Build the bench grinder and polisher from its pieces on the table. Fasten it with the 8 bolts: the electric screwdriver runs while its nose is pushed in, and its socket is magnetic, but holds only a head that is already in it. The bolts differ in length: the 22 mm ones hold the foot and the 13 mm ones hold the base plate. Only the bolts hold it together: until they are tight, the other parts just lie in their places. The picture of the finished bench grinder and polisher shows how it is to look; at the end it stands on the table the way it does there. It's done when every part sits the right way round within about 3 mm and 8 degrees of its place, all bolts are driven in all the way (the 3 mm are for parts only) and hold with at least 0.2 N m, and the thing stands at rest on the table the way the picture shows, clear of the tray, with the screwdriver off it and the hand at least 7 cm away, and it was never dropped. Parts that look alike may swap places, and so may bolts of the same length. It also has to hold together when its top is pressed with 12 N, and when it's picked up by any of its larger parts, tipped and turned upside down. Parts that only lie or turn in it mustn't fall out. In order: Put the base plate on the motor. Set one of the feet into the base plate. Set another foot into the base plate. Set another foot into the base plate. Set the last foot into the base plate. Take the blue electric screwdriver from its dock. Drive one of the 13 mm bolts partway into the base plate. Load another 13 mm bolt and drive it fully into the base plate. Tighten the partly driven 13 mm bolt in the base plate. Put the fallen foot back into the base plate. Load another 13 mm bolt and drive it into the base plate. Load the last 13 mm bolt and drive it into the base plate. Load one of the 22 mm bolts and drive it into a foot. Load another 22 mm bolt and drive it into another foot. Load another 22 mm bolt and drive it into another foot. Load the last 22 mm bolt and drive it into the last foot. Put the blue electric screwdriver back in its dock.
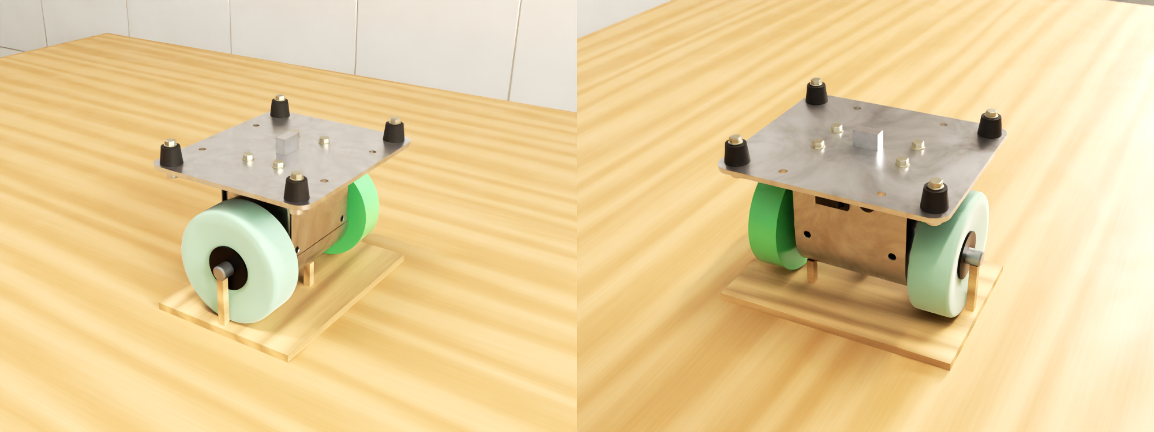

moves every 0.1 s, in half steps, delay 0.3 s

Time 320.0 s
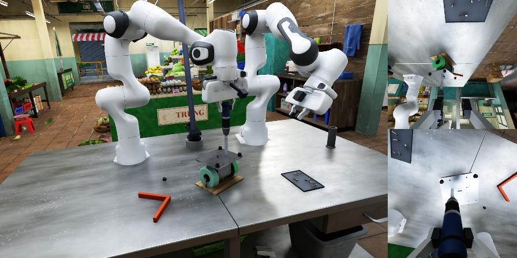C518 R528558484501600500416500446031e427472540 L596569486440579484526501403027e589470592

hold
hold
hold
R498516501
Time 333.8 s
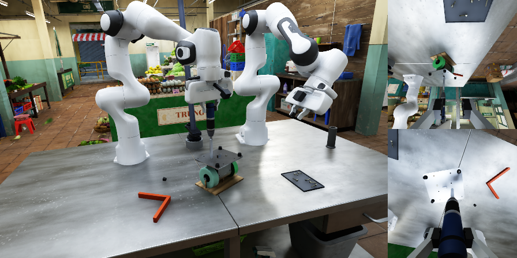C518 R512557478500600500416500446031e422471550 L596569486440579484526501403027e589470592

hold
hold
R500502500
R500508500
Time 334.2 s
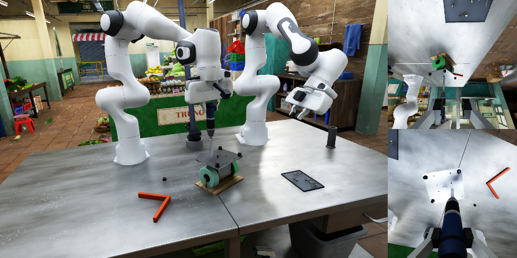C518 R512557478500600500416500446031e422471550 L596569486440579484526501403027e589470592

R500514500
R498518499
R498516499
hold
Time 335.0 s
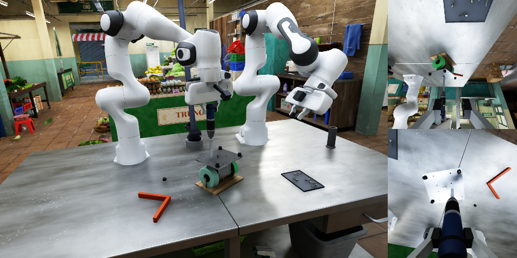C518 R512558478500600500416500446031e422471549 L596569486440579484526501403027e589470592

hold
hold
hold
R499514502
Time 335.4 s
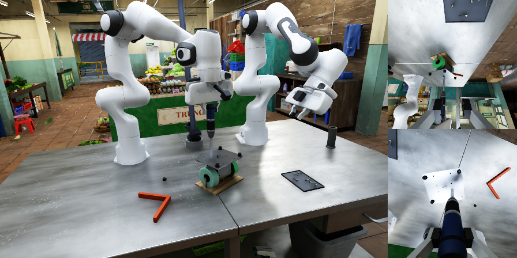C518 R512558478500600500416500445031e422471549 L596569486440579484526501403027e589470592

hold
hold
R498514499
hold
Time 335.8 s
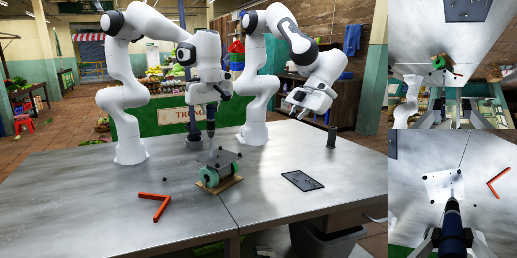C518 R512558478500600500416500446031e422471549 L596569486440579484526501403027e589470592

hold
R499514502
hold
hold
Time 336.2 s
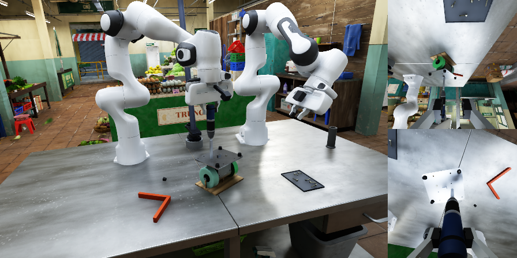C518 R512559478500600500416500445031e422471549 L596569486440579484526501403027e589470592

R498514499
hold
hold
hold
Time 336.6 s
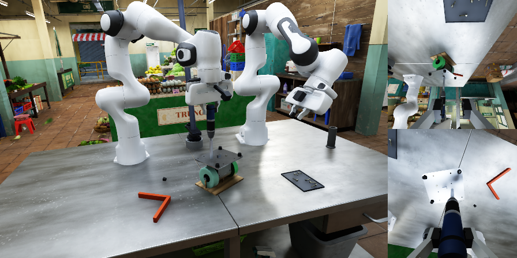C518 R512559479500600500417500445031e422471549 L596569486440579484526501403027e589470592

hold
hold
hold
hold
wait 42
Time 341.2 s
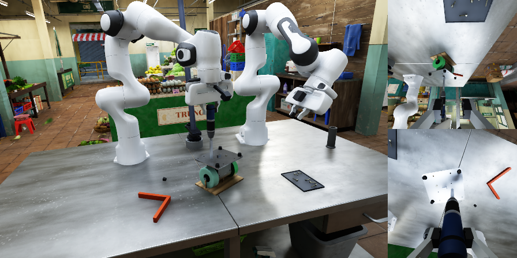C518 R512559478500600500416500446031e422471549 L596569486440579484526501403027e589470592

hold
hold
hold
hold
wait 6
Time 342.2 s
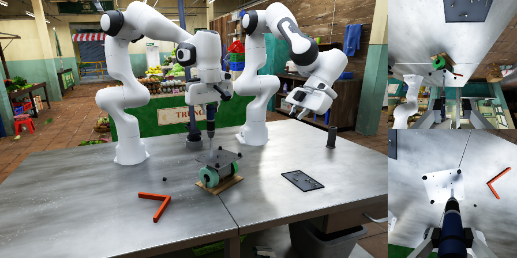C518 R512559478500600500416500446031e422471549 L596569486440579484526501403027e589470592

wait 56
R498512501 L498502499498502499500
R498504501 L492504498496506499500
R499492502 L483506493493512496500
R500478500e502500515 L471508485488518492500
R495464496 L461512482484526491500
R479444486500502500500 L456514479482530490500
R460444474500504500500 L457516477480530490500
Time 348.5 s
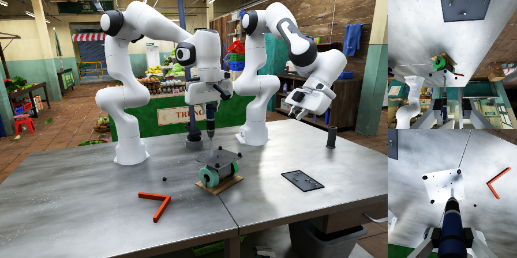C518 R512558478500600500416500446031e422471550 L594570486441579485521497402027e589470591

R437462458500506500500 L455514476481530488500
R420482447500506500500 L458516481481530488500
R411494442500506500500 L455514483480530490500
R413494443500506500500 L455516484482530490500
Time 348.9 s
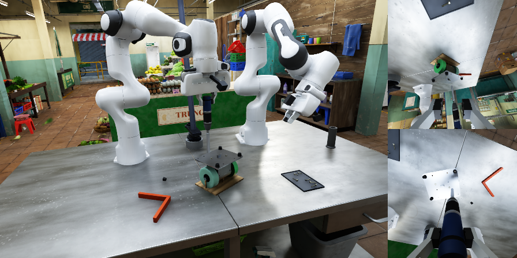C518 R508548476500600499416500446031e421471555 L585572481443581486500483401027e588471588

R413494443499508502500 L454516486482532490500
R413494443499508502500 L455514489482532490500
R414494445500506500500 L455514491484530489500
R414496445500508500500 L454516495484530489500
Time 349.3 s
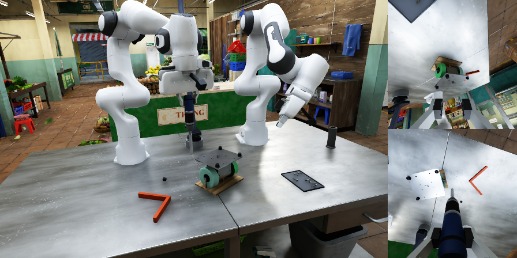C518 R490546464501600500413501450031e418471558 L576576477447584488475471408027e586471583

R415494443499508502500 L452514498484532491500
R415496443499506502500 L454514501484532491500
R416496444500506500500 L453514505484534491500
R415496443500508500500 L454516507484532491500
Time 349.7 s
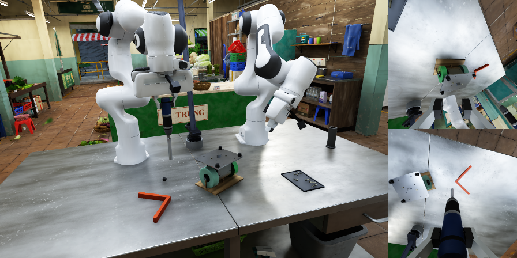C518 R471545452501600500411501455031e416471557 L566579475451586490452463421027e584471580

R414494445500508500500 L453516509484532491500
R412494445500506500500 L453514511486532492500
R414496445499506502500 L453514511486534490500
R420496447499508502500 L453514511486534490500
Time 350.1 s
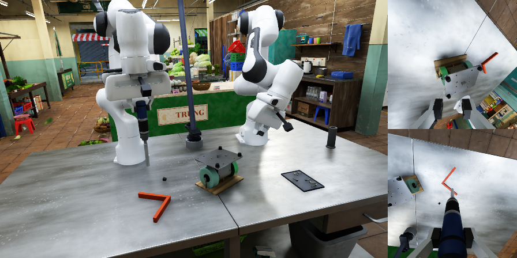C518 R453545440500600500409500459031e415470552 L556582476454588491431458440027e582472578

R430496454 L450514512486534492500
R444496463500504500500 L451512511486534492500
R464498475 L453512511488534492500
R479498486 L451512511488534492500
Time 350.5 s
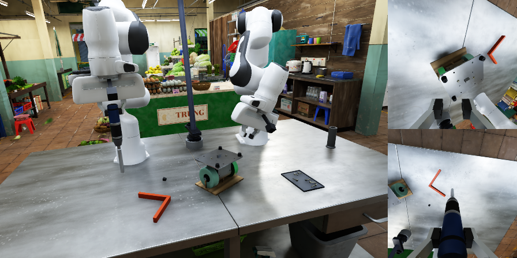C518 R435544428500600500407500463031e414470545 L546585478459591493416459465027e580472577

R491498495498502501500 L451512511488534492500
L449512510488534492500
R502498501500500500500 L452512509488534492500
L451512511490534493500
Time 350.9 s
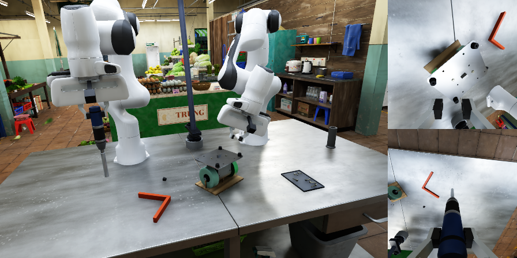C518 R426544423500600501406500465031e413471540 L536588480462592494408462492027e577473575

L451510511489534495500
L452508509489536495500
L452512509490536493500
L450510508490536493500
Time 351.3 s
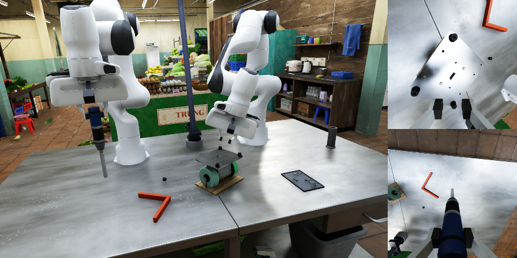C518 R426544422500600500406500466031e413471540 L525590483467594496407468519027e574474572

L450512508492536493500
L452510509492534493500
L452512509492534493500
L450510506491536495500
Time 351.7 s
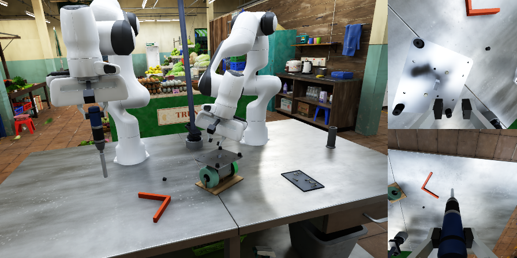C518 R426544422500600500406500466031e413471540 L514593484471596497415475546027e571475569

L450512506491536495500
L450510506491536495500
L452512507493536494500
L452512507493536494500
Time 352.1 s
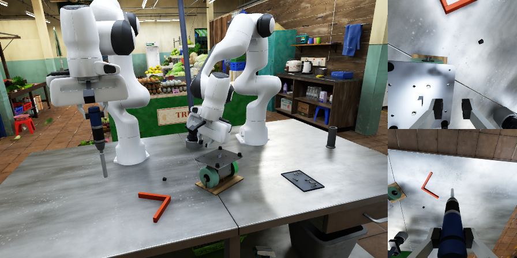C518 R426544422500600500406500466031e413471540 L504595486475597498429483569027e567477565

L451512504493536496500
L451512502495536496500e474516482
L451514502495536494500
L451512502495536494500
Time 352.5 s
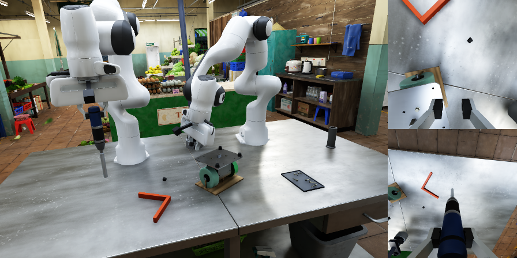C518 R426544422500600500406500466031e413471540 L493598487479598499450490586027e563480561

L451514502495536496500
L449516502495536496500
L449520502495538496500
L450528500495538496500
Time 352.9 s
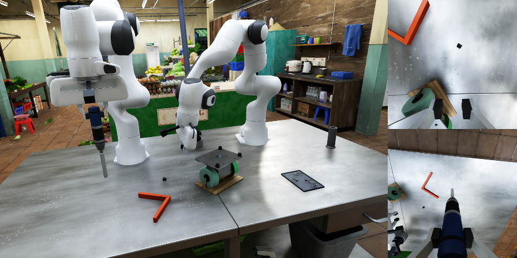C518 R426544422500600500406500466031e413471540 L482600488483599501475495597027e558484557

L452538500497536497500
L456554501497532495500
L462572501497528497500
L470586502498520499500
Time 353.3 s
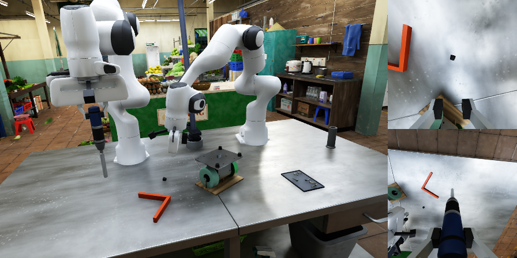C518 R426544422500600500406500466031e413471540 L471605488487599502504499600027e552490551

L485584500498510499500
L496570501
L499548502499500502500
L502528499
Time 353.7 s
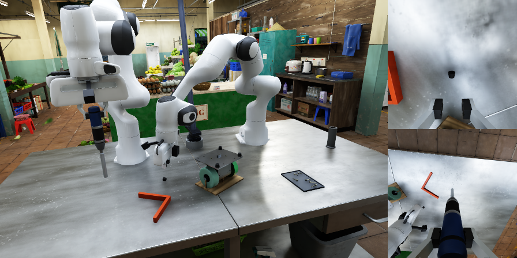C518 R426544422500600500406500466031e413471540 L463619488490599503525499597027e545501544

L501510498
hold
L500500500
hold
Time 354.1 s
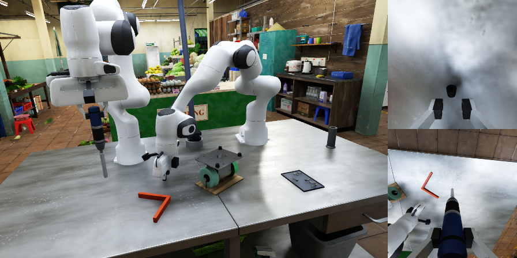C518 R426544422500600500406500466031e413471540 L463630488490599503527499596027e542508540

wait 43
L498504499
L499508498499500502500
L500512500
L500512500501500502500
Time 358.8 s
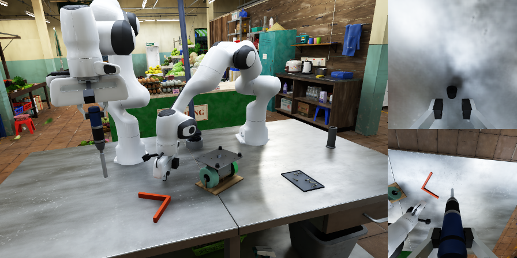C518 R426544422500600500406500466031e413471540 L463631488490599503526500597027e542508540

L500510500
L501508498
hold
L499504502
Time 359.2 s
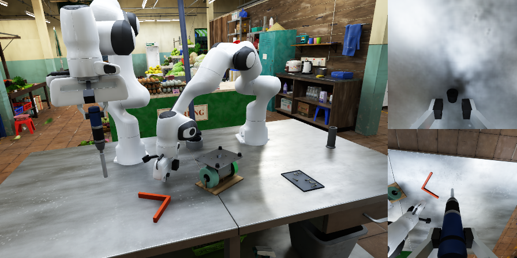C518 R426544422500600500406500466031e413471540 L462633488489599503526500596027e541509539

L500504500
hold
hold
L500500500498500499473
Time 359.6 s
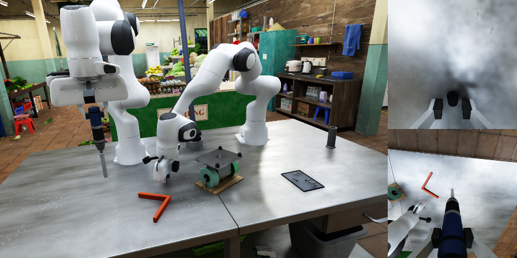C518 R426544422500600500406500466031e413471540 L462634488488599504526500596027e541510539

hold
hold
hold
hold
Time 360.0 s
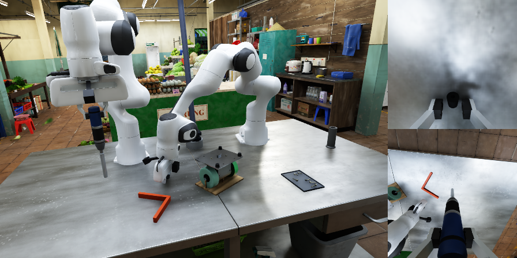C518 R426544422500600500406500466031e413471540 L462635488489599503526500597027e541510539

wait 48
L500496500
L500488500
L500476500
L502456501501500498500
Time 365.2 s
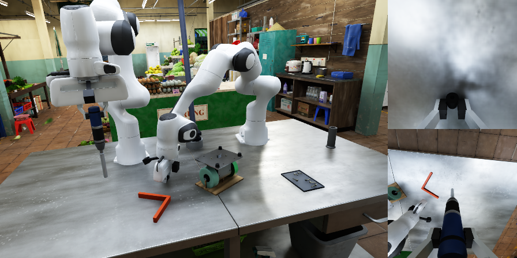C518 R426544422500600500406500466031e413471540 L462635488489599503526500596014e541510539

L506440500498500493500
L514432496494502484500
L522440496491502472500
L527454493489502466500
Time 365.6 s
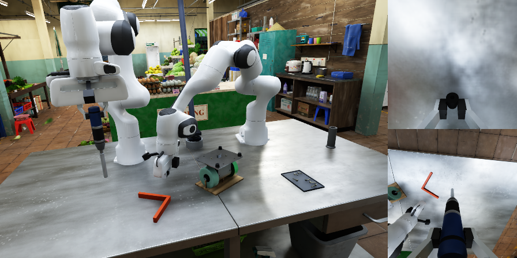C518 R426544422500600500406500466031e413471540 L463628488489599503526500597014e542507540

L528468496488502463500
L529476494486502463500
L529476492486502463500
L529478492486502463500e472504525
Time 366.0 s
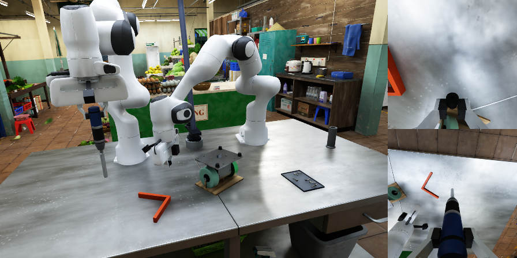C518 R426544422500600500406500466031e413471540 L468616487509600496528501596014e542500548

L529478492486500463500
L529478494488500463500
L529478494488502463500
L529478494488502463500
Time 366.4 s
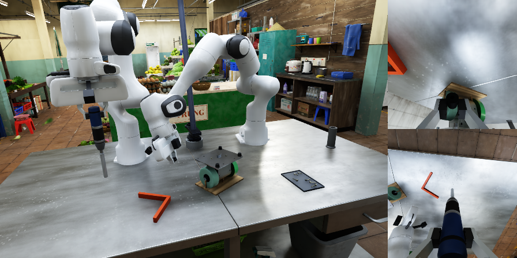C518 R426544422500600500406500466031e413471540 L474611485534593487529503596014e538499553

L527478493486502463500
L529478494487500461500
L528478496489500461500
L527478493488502463500
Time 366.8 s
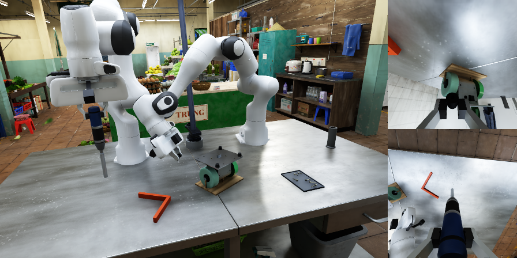C518 R426544422500600500406500466031e413471540 L480606484556580479531504595014e533501556

L527478493488502463500
L529478494487500461500
L529478494487500461500
L527478493488500463500
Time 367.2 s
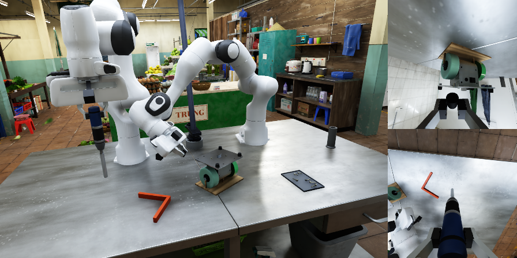C518 R426544422500600500406500466031e413471540 L486601482574561472533504594014e528505558

L527476493488500463500
L527478493489500461500
L525480495489500461500
L525486495488500463500
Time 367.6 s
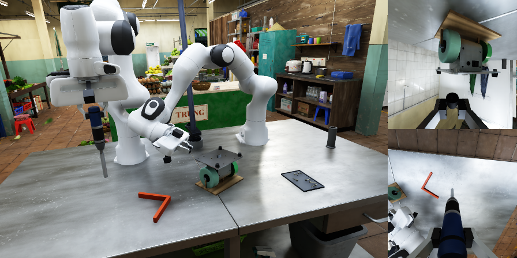C518 R426544422500600500406500466031e413471540 L492596481587537468533503594014e523510559

L524500497489500466500
L518526497491500472500
L511544499495502482500
L506542500
